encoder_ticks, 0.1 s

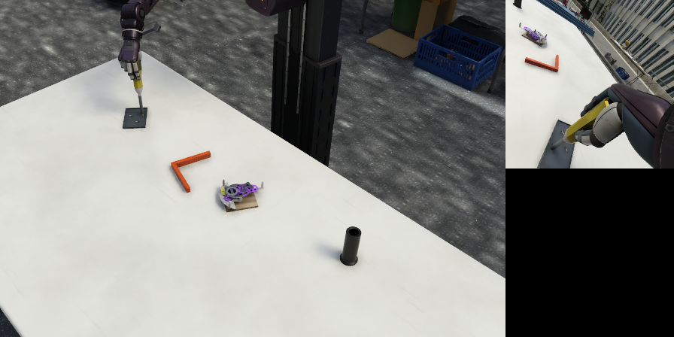R joints 38 55 -54 100 74 -45 -14, 485 -164 170, 2 12 -99, 68 73 10, 21, tips 12 13 104, 20 45 105, 4 47 105, -8 36 47, -18 35 42. Torso joints 768. Base. Camera 1091 1340 1164, -44 -61 -66, -81 58 1
2477,2668,1430,3191,2887,1542,1893,21,12,13,104,20,45,105,4,47,105,-8,36,47,-18,35,42,768,0,0,2048

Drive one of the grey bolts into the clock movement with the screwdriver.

2484,2649,1426,3194,2861,1533,1920,6,13,25,102,19,40,104,5,39,101,-8,36,47,-18,34,43,768,0,0,2048
